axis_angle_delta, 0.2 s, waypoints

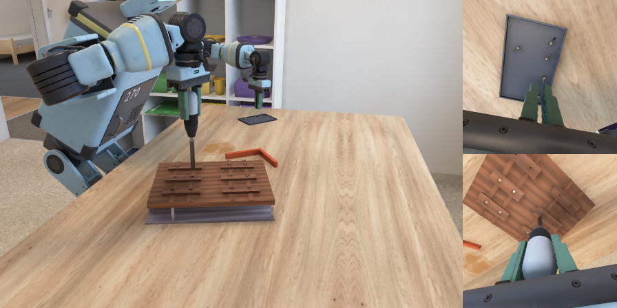R 431 -339 1003, 0 0 -100, -34 -94 0, 36. L 457 439 815, -1 -5 -100, -70 71 -3, 7. Base. Camera 779 -1251 1286, -24 89 -38, 97 25 -1

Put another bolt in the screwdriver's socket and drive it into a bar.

right position: -0.2 -0.8 -0.4; rotation: -0.97 0.07 -0.23 0.2; gripper: 0.1
left position: 0.0 0.7 -0.9; rotation: 0.85 -0.19 -0.49 3.1; gripper: 0.9
base: 0.0 0.0 0.0
